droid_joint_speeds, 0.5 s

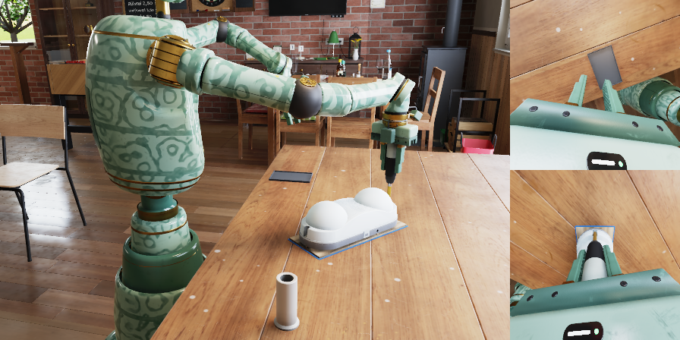R joints 78 28 -64 49 102 -111 22, 622 -312 158, 0 0 -100, 50 -87 0, 30. L joints 115 40 -126 101 117 -52 4, 516 165 198, 15 -30 -94, -89 -46 0, 31. Torso joints 336. Base. Camera -41 -1303 542, 25 91 -32, 96 -27 -2

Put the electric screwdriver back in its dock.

[0.00, 0.00, 0.00, 0.00, 0.00, 0.00, 0.00, 1.00, 0.00, 0.00, 0.00, 0.00, 0.00, 0.00, 0.00, 0.72, 0.000, 0.000, 0.000, 0.000]
